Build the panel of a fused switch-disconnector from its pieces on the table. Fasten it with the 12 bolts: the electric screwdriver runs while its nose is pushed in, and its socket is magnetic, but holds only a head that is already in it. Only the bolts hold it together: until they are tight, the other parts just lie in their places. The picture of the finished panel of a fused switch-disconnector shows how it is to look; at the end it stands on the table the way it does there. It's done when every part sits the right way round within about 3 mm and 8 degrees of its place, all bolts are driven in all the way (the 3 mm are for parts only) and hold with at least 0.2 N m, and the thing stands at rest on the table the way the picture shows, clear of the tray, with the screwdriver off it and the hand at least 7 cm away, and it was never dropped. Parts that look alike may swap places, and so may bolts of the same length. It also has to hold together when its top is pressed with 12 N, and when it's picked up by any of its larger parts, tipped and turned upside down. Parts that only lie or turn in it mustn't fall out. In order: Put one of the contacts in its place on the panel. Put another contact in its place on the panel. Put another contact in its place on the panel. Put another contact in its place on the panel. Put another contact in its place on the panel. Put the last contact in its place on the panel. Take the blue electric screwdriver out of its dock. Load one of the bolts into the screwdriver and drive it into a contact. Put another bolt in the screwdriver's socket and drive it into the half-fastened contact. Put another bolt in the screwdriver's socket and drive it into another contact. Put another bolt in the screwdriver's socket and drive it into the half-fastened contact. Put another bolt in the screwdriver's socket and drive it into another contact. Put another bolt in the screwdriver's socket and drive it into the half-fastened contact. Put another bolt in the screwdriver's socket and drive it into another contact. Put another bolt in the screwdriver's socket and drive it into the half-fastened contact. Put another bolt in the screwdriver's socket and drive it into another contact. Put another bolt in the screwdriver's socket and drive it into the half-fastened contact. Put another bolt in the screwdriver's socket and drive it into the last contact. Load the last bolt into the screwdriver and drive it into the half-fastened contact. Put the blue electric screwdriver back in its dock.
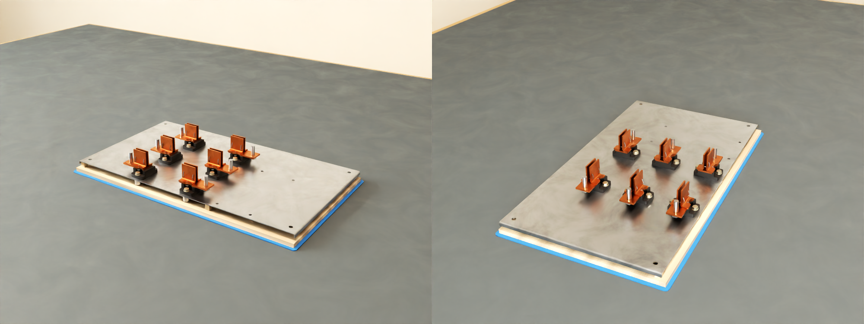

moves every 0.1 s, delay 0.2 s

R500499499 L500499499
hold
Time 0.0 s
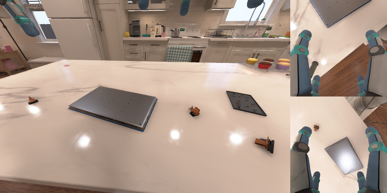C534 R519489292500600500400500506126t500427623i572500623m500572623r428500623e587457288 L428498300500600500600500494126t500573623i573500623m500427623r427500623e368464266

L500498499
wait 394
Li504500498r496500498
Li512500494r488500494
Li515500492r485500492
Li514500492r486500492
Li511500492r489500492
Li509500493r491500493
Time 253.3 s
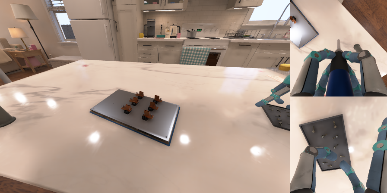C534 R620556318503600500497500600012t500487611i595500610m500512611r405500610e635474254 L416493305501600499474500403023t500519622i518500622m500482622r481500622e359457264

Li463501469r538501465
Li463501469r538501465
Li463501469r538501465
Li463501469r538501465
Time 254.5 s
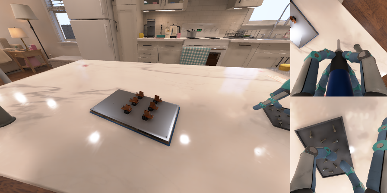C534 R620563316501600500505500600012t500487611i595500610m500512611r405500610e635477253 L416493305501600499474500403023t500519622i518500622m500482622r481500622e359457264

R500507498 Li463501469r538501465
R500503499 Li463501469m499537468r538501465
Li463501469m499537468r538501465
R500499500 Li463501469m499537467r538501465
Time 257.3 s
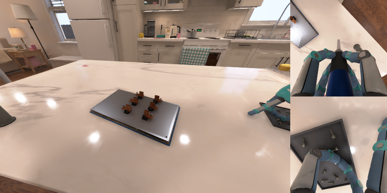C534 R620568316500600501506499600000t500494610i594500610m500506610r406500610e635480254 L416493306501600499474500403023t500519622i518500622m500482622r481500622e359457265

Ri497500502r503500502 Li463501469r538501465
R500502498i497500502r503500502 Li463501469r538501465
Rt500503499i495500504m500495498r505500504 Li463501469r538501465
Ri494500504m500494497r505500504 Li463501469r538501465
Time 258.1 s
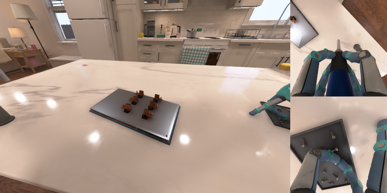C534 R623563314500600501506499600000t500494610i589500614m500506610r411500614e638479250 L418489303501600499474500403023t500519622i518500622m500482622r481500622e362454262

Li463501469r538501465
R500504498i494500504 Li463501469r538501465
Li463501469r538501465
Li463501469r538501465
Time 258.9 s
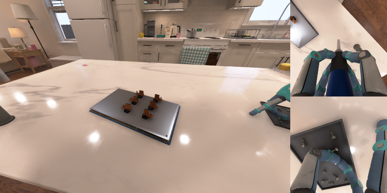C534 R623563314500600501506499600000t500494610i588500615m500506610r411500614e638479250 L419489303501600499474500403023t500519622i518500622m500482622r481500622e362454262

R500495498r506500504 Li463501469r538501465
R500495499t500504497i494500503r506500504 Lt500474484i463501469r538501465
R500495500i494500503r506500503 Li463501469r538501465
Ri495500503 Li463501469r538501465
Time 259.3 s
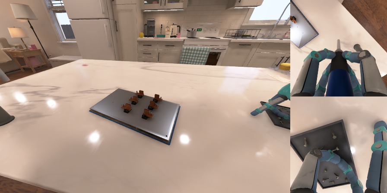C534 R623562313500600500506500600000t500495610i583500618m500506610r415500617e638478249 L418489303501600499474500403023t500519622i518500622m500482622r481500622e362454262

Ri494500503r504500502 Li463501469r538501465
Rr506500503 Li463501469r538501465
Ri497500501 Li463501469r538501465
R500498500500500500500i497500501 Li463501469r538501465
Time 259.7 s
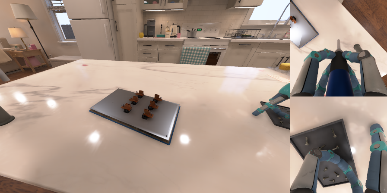C534 R623562313500600500506500600000t500495610i578500621m500506610r417500618e638478249 L418489303501600499474500403023t500519622i518500622m500482622r481500622e362454262

Li463501469m499537468r538501465
Rr506500503 Li463501469m499537468r538501465
Li463501469m499537468r538501465
Li463501469m499537468r538501465
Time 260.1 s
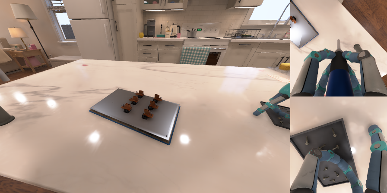C534 R623562313500600500506500600000t500495610i577500621m500506610r417500618e638478249 L418489303501600499474500403023t500519622i518500622m500482622r481500622e362454262

Li463501469m499537468r538501465
Li463501469m499537468r538501465
Li463501469m499537468r538501465
Li463501469m499537468r538501465
Li463501469m499537468r538501465
Li463501469m499537468r538501465
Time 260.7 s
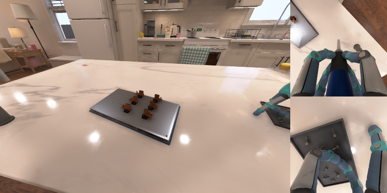C534 R623562313500600500506500600000t500495610i577500621m500506610r418500618e638478250 L418489303501600499474500403023t500519622i518500622m500482622r481500622e362454262

Li463501469m499537468r538501465
Li463501469m499537468r538501465
Li463501469m499537468r538501465
Li463501469m499537468r538501465
Li463501469m499537468r538501465
Li463501469m499537468r538501465
Li463501469m499537468r538501465
Li463501469m499537468r538501465
Li463501469m499537468r538501465
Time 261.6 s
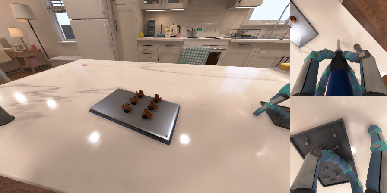C534 R623562313500600500506500600000t500495610i577500621m500506610r418500618e638478250 L418489303501600499474500403023t500519622i518500622m500482622r481500622e362454262

Li463501469m499537468r538501465
Li463501469m499537468r538501465
Li463501469m499537468r538501465
R499497500 Li463501469m499537468r538501465
Li463501469m499537468r538501465
R498495500500500500500r506500503 Li463501469m499537468r538501465
R498493499 Li463501469m499537468r538501465
R497491499500501501500 Li463501469m499537468r538501465
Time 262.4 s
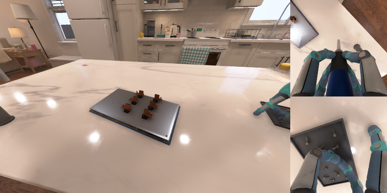C534 R623561313500600500506500600000t500495610i576500621m500506610r418500618e638477249 L418489303501600499474500403023t500519622i518500622m500482622r481500622e362454262

R497491499500503501500r505500503 Li463501469m499537468r538501465
R496488498500505501500 Li463501469m499537468r538501465
R493485497499507502500 Li463501469m499537468r538501465
R490483497499510503500r501500500 Li463501469m499537468r538501465
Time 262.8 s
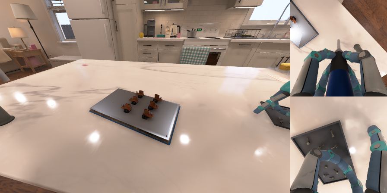C534 R622558313499600500509500600000t500495610i576500622m500506610r423500621e639476249 L419489303501600499474500403023t500519622i518500622m500482622r481500622e362454262

R487481497499512504500 Li463501469m499537468r538501465
R485481497498515505500 Li463501469m499537468r538501465
R483481497497519506500 Li463501469m499537468r538501465
R481483496496522507500 Li463501469m499537468r538501465
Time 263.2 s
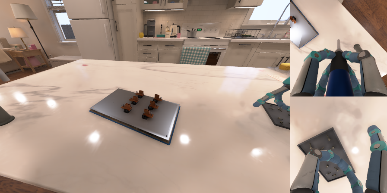C534 R617551312494600499525502597000t500495610i576500622m500506610r425500622e639473248 L419489303501600499474500403023t500519622i518500622m500482622r481500622e362454262

R480484496495524507500 Li463501469m499537468r538501465
R481487496494525507500 Li463501469m499537468r538501465
R482491496493526508500e500496500 Li463501469m499537468r538501465
R482493496492527508500 Li463501469m499537468r538501465
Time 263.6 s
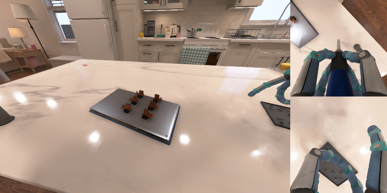C534 R608545311484599497555512583000t500495610i576500622m500506610r425500622e640471247 L418489303501600499474500403023t500519622i518500622m500482622r481500622e362454262

R482494496491528508500 Li463501469m499537468r538501465
R481496496490530509500 Li463501469m499537468r538501465
R481497495488531509500 Li463501469m499537468r538501465
R481497495486530508500 Li463502469m499537468r538501465
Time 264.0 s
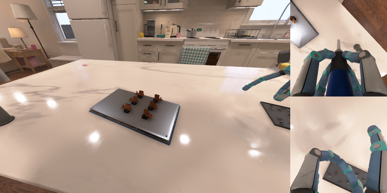C534 R599543309470595494581529552000t500495610i576500622m500506610r425500622e640471247 L418489303501600499474500403023t500519622i518500622m500482622r481500622e362454262

R481497496485530508500 Li463502469m499537468r538501465
R481497496485530508500 Li463502469m499537468r538501465
R482497496484529508500 Li463502469m499537468r538501465
R482497496482528508500 Li463502469m499537468r538501465
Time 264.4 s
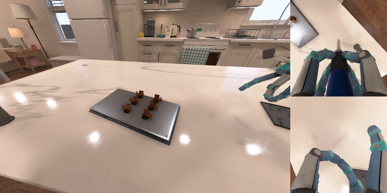C534 R591542308455589492589545504000t500495610i576500622m500506610r425500622e640473247 L418489303501600499474500403023t500519622i518500622m500482622r481500622e362454262

R482498496480528508500 Li463502469m499537468r538501465
R482498496479527508500e498501503 Li463502469m499537468r538501465
R483498496479526507500 Li463502469m499537468r538501465
R483498497479524507500 Li463502469m499537468r538501465
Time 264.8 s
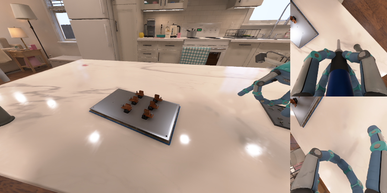C534 R582541307441580491575549455000t500495610i576500622m500506610r425500622e639474248 L418489303501600499474500403023t500519622i518500622m500482622r481500622e362453262

R483499496480522507500 L500498499i463502469m499537468r538501465
R484498497482519506500 Li463502469m499537468r538501465
R483497496483516506500 Li463502469m499537468r538501465
R484497496486512507500 Li463502469m499537468r538501465
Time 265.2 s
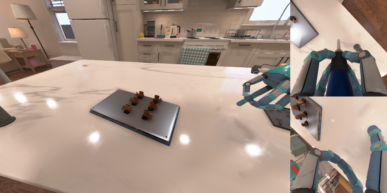C534 R575542306430571490548536420000t500495610i576500622m500506610r425500622e638477249 L419490303501600499474500403023t500519622i518500622m500482622r481500622e362454262

R486498496492508507500 Li463502469m499537468r538501465
R489498497499502506500 Li463502469m499537468r538501465
R490497498506496506500 Li463502469m499537468r538501465
R491497498512491505500 Li463502469m499537468r538501465
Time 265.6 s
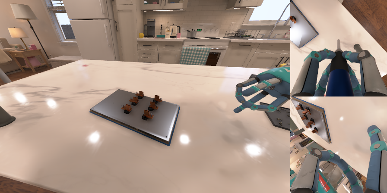C534 R568541304422562490531525409000t500495610i576500622m500506610r425500622e638480249 L419490303501600499474500403023t500519622i518500622m500482622r481500622e362454262

R493498498519486505500 Li463502469m499537468r538501465
R495498499524482504500 Li463502469m499537468r538501465
R497497499527481504500 Li463502469m499537468r538501465
R497497499529480504500 Li463502469m499537468r538501465
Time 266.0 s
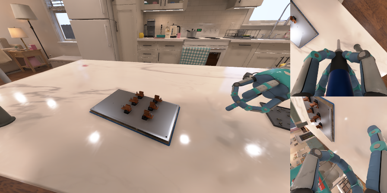C534 R564541304419558490543546422000t500495610i576500622m500506610r425500622e638484249 L419490303501600499474500403023t500519622i518500622m500482622r481500622e362454262

R497498498531478504500m500493495 Lt500474483i463502469m499537468r538501465
R497498498533477504500e500507499 Li463502469m499537468r538501465
R497497499533476504500 Li463502469m499537468r538501465
R497497499533476504500 Li463502469m499537468r538501465
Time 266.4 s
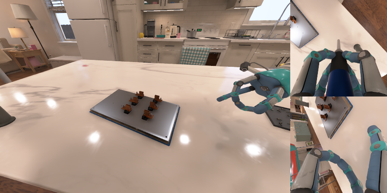C534 R563540303419558490557575466000t500495610i576500622m500506610r425500622e638487247 L419490303501600499474500403023t500519622i518500622m500482622r481500622e362454262

R497497499533477505500 Li463502469m499537468r538502465
R497497498533477505500 Li463502469m499537468r538502465
R496497499533476504500 Li463502469m499537468r538502465
R496498499534476504500 Li463502469m499537468r538502465
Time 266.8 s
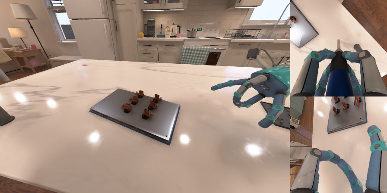C534 R562539303419557490554580526000t500495610i576500622m500506610r425500622e637490246 L419489303501600499474500403023t500519622i518500622m500482622r481500622e362454262

R497498498534477505500 Li463502469m499537468r538502465
R497498498533477505500e498507497 Li463502469m499537468r538502465
R497497499533476504500 Li463502469m499537468r538502465
R497497499533477504500 Li463502469m499537468r538502465
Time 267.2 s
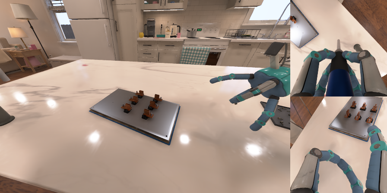C534 R561539302419557490531557576000t500495610i576500622m500506610r425500622e636495245 L419489303501600499474500403023t500519622i518500622m500482622r481500622e362454262

R497498498532478504500 Li463502469m499537468r538502465
R498498499531478504500 Li463502469m499537468r538502465
R497498499532477504500 Li463502469m499537468r538502465
R497497499533477504500 Li463502469m499537468r538502465
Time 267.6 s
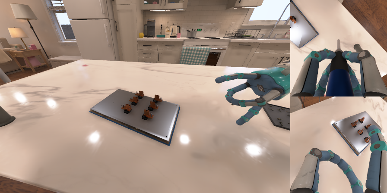C534 R560540302419558491498514599000t500495610i576500622m500506610r425500622e635499244 L419490303501600499474500403023t500519622i518500622m500482622r481500622e362454262

R497497499534477504500 Li463502469m499537468r538502465
R497497498534476504500e498507499 Li463502469m499537468r538502465
R497497498533476504500 Li463502469m499537468r538502465
R497497499533476504500 Li463502469m499537468r538502465
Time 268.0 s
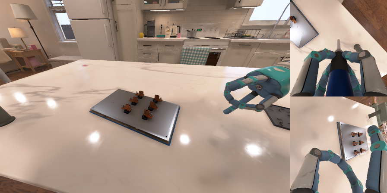C534 R558540303419557491466466587000t500495610i576500622m500506610r425500622e634503243 L419490303501600499474500403023t500519622i518500622m500482622r481500622e362454262

R496497499533477504500 Li463502469m499537468r538502465
R496497499533477504500 Li463502469m499537468r538502465
R497497499531478504500 Li463502469m499537468r538502465
R497498499531478504500 L501498499i463502469m499537468r538502465
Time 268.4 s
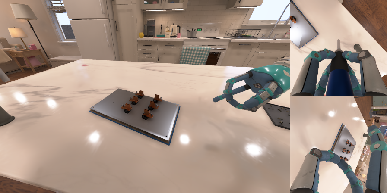C534 R557538303419558491445429544000t500495610i576500622m500506610r425500622e632507243 L419489303501600499474500403023t500519622i518500622m500482622r481500622e362454262

R497498498533477505500 L503498500i463502469m499537468r538502465
R497497498533477504500e497506499 L508498501500498499500i463502469m499537468r538502465
R497497499533477504500 L516499502499495497500i463502469m499537468r538502465
R497497500533476504500 L525500503498492495500i463502469m499537468r538502465
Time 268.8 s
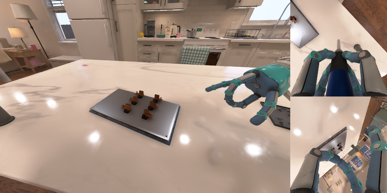C534 R556538303419557490444418487000t500495610i576500622m500506610r425500622e630510242 L419489303501600499475500403023t500519622i518500622m500482622r481500622e363454263

R497498499534476504500 L535501505498490494500i463502469m499537468r538502464
R497498499533477504500 L542501507497488493500i463502469m499537468r538502464
R497497499532477504500 L547502508496486493500i463502469m499537468r538502465
R497497499531478504500 L549502508496486492500i463502469m499537468r538502465
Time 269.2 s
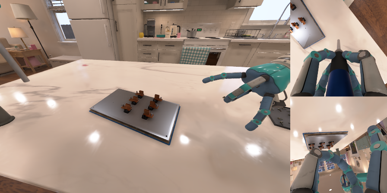C534 R554537303419558490463436433000t500495610i576500622m500506610r425500622e628514242 L432490305509600497487498401023t500519622i518500622m500482622r481500621e369458274

R497497499529480504500 L549502507496486492500i463502469m499537468r538502465e526507527
R497498498525482504500e498503499 L549502506495486492500i463502469m499537468r538502465
R498498498521485503500 L549502507494486492500i463502469m499537468r538502465e528507524
R499497499518488502500e497498498 L547501508495486492500i463502469m499537468r538502465
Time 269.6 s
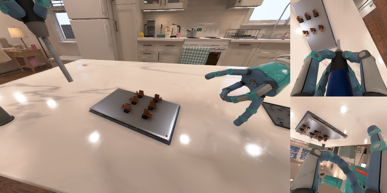C534 R552537302419557490491471405000t500495610i576500622m500506610r425500622e626517242 L453493308521598493508491401023t500519622i518500622m500482622r481500621e380461286

R498500498513490502500 L545504506494487493500i463502469m499537468r538502465e529512520
R499496500509494501500 L534498505496490495500i463502469m499537468r538502465
L516501501i463502469m499537468r538502465
R500498499501500500500 L503498500500499499500i463502469m499537468r538502465
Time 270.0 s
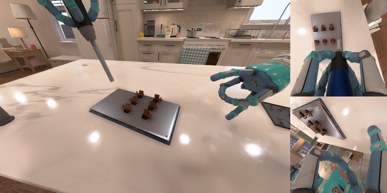C534 R552536302419557490509495401000t500495610i576500622m500506610r425500622e625516242 L475494311533594489527480406023t500519622i518500622m500482622r481500621e392465295

R500497499 Li463502469m499537468r538502465
Li463502469m499537468r538502465
Li463502469m499537468r538502465
R500498500501499500500 L511499501498497498500i463502469m499537468r538502465
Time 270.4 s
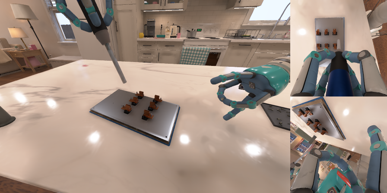C534 R552537302419557490509496401000t500495610i576500622m500506610r425500622e625517242 L476495312534594490527480406023t500519622i518500622m500482622r481500621e393466295

R500498499503498500500 L530500504495491496500i463502469m499537468r538502465
R500499499503498501500 L545502507493488494500i463502469m499537468r538502465
R500499499502498501500 L550502509492487493500i463502469m499537468r538502465
R499498499501499500500 L549502509491487493500i463502469m499537468r538502465
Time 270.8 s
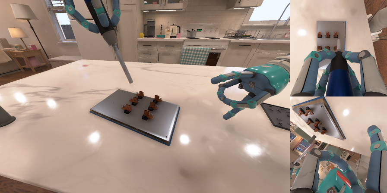C534 R552537302419557490512499401000t500495610i576500622m500506610r425500622e625518242 L487496314540591488536472411023t500519622i518500622m500482622r481500621e400468299

L548502508491487493500i463502469m499537468r538502465
L547503506492488494500i463502469m499537468r538502465
L546503505491488494500i463502469m499537468r538502465
L541503502492489494500i463502469m499537468r538502465
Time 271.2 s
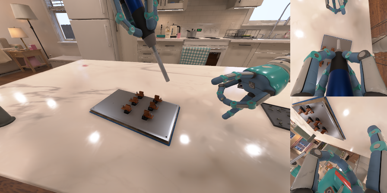C534 R551537302419557490512500401000t500495610i576500622m500506610r425500622e625518242 L506498317549585484547458422023t500519622i518500622m500482622r481500621e416472303

L535504498494491495500i463502469m499537468r538502465
L526504492496494497500i463502469m499537468r538502465
L518505487497497498500i463502469m499537468r538502465
L511505486i463502469m499537468r538502465
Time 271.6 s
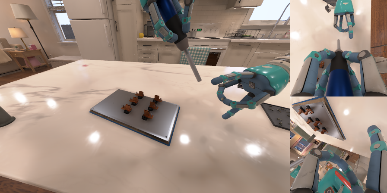C534 R551537302419557490512500401000t500495610i576500622m500506610r425500622e625518242 L523501317558580483554447435023t500519622i518500622m500482622r481500621e426475304

L506503487i463502469m499537468r538502465
L503500490i463502469m499537468r538502465
L502499493i463502469m499537468r538502465
L501499496i463502469m499537468r538502465
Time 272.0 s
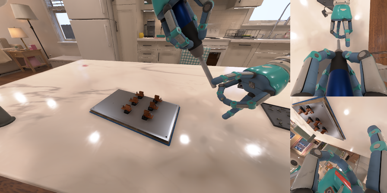C534 R552537302419557490512500401000t500495610i576500622m500506610r425500622e625518242 L527503312559579482554445437023t500519622i518500622m500482622r481500621e428477304

Li463502469m499537468r538502465
Li463502469m499537468r538502465
Li463502469m499537468r538502465
Li463502469m499537468r538502465
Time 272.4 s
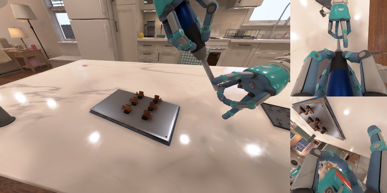C534 R551537302419557490512500401000t500495610i576500622m500506610r425500622e625518242 L528504311559579482554445437023t500519622i518500622m500482622r481500621e428477304

Li463502469m499537468r538502465
L500498499500499500500i463502469m499537468r538502465
Li463502469m499537468r538502465
Li463502469m499537468r538502465
Li463502469m499537468r538502465
Li463502469m499537468r538502465
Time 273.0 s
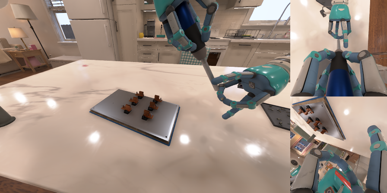C534 R551537302419557490512500401000t500495610i576500622m500506610r425500622e625518242 L528504311559579483555445437023t500519622i518500622m500482622r481500621e428477304

Li463502469m499537468r538502465
Li463502469m499537468r538502465
Li463502469m499537468r538502465
Li463502469m499537468r538502465
Li463502469m499537468r538502465
Li463502469m499537468r538502465
Li463502469m499537468r538502465
Li463502469m499537468r538502465
Li463502469m499537468r538502465
Li463502469m499537468r538502465
Li463502469m499537468r538502465
Li463502469m499537468r538502465
Li463502469m499537468r538502465
Li463502469m499537468r538502465
Li463502469m499537468r538502465
Li463502469m499537468r538502465
Li463502469m499537468r538502465
Li463502469m499537468r538502465
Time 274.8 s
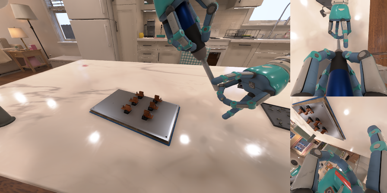C534 R551537302419557490512500401000t500495610i576500622m500506610r425500622e625518242 L528504311559579482555445437023t500519622i518500622m500482622r481500621e428477304

Li463502469m499537468r538502465
Li463502469m499537468r538502465
Li463502469m499537468r538502465
Li463502469m499537468r538502465
Li463502469m499537468r538502465
Li463502469m499537468r538502465
Li463502469m499537468r538502465
L501498498501502499500i463502469m499537468r538502465
L503501495505508498500i463502469m499537468r538502465
L504504494509512498500i463502469m499537468r538502465
L504505494510514498500i463502469m499537468r538502465
L504504495510514497500i463502469m499537468r538502465
